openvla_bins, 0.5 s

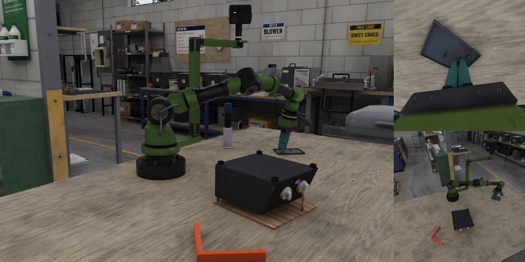R 361 62 1457, -15 94 31, -62 16 -77, 6. Camera 378, 0 -98 -20

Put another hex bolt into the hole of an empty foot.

127 103 97 118 169 136 14
